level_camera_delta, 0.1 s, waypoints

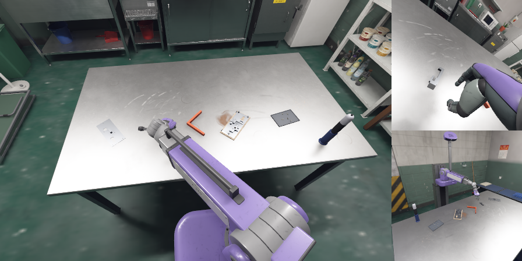R -159 819 561, -3 100 3, 21 -2 98, 19, tips 15 21 122, 15 74 123, 6 37 87, -9 31 78, -18 33 70. Base. Head -6 55. Camera 894, 0 82 57, 100 0 0

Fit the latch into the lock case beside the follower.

R491501505500521500499t500500500i500500500m500500500r500500499l501499500 B500501500 E502500
